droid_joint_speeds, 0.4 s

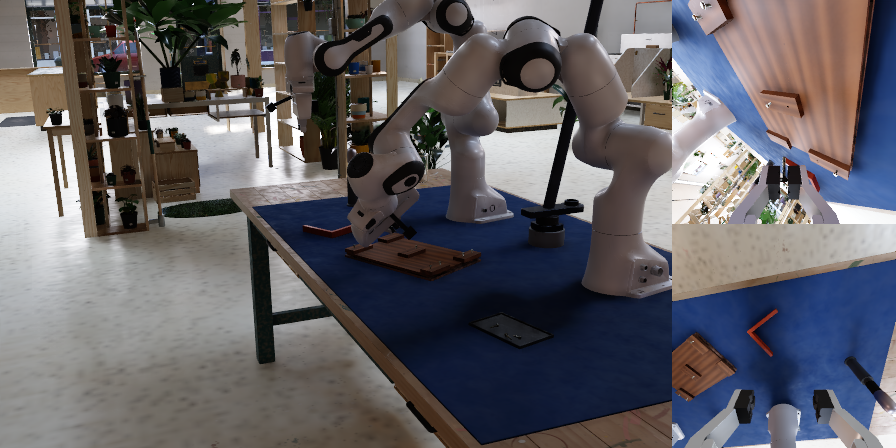R joints 0 -1 -10 120 0 61 0, 591 -454 330, 0 0 -100, -17 -99 0, 50. L joints -9 36 40 118 26 51 -70, 483 10 110, -50 -49 -72, 81 5 -59, 6. Camera 1181 1678 610, -30 -92 -26, -95 32 -3

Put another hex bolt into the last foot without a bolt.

[0.00, 0.00, 0.00, 0.00, 0.00, 0.00, 0.00, 0.37, 0.15, 0.10, 0.16, -0.08, -0.37, 0.09, -0.60, 1.00]
